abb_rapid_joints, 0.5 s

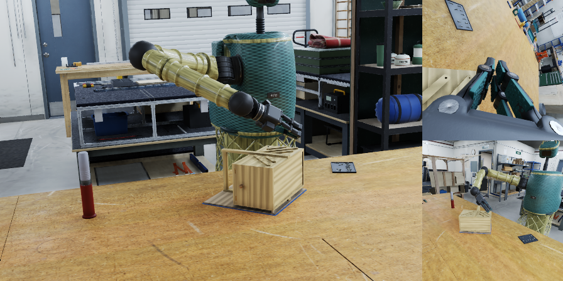R joints 114 53 52 102 -10 -41 53, 753 -140 231, 4 87 -49, 80 27 54, 6. Torso joints 609. Base. Camera 2424 -895 626, -94 25 -22, 26 96 -5
MoveAbsJ [113.7,52.8,51.7,102.0,-10.3,-41.2,53.0], vmax, fine, tool0;
g_MoveTo 6.1;
Set_torso [609.4];
Set_base [0.0,0.0,0.0];

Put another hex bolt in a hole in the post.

MoveAbsJ [107.8,54.4,54.9,94.4,1.0,-49.0,60.2], vmax, fine, tool0;
g_MoveTo 0.0;
Set_torso [611.1];
